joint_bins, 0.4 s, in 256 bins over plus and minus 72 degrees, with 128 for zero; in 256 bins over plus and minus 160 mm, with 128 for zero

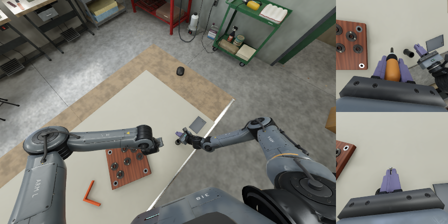R joints 35 42 -115 90 28 -24 -115, 347 -142 111, 56 40 -72, 54 -84 -5, 3. L joints 74 18 -113 116 -64 -35 1, 307 25 285, 15 -12 -98, -4 -99 12, 31. Torso joints 675. Base. Camera 213 -17 1023, 35 -11 -93, -30 -95 0

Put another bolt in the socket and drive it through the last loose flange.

110 106 126 106 168 142 109 0 126 120 129 124 127 126 132 1 128 128 128 128
